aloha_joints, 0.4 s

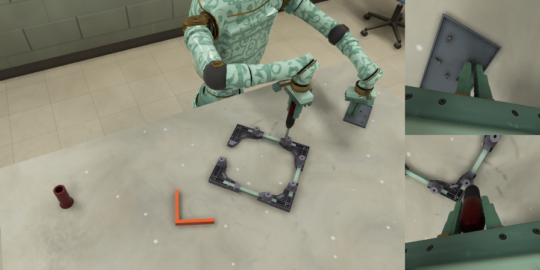R joints 109 32 -92 96 131 -109 27, 530 -129 181, 0 2 -100, -95 31 1, 32. L joints 73 28 -60 71 99 -116 -160, 606 221 20, 0 0 -100, -80 -59 0, 7. Torso joints 234. Base. Camera 1024 -966 1086, -51 42 -75, 63 78 0
[1.272, 0.486, -1.048, 1.236, 1.731, -2.022, -2.794, 0.07, 1.905, 0.550, -1.606, 1.669, 2.291, -1.906, 0.478, 0.29, 0.234, 0.000, 0.000, 0.000]

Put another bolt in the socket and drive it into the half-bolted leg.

[1.262, 0.480, -1.046, 1.224, 1.712, -2.004, -2.809, 0.08, 1.903, 0.547, -1.611, 1.668, 2.286, -1.908, 0.480, 0.00, 0.234, 0.000, 0.000, 0.000]
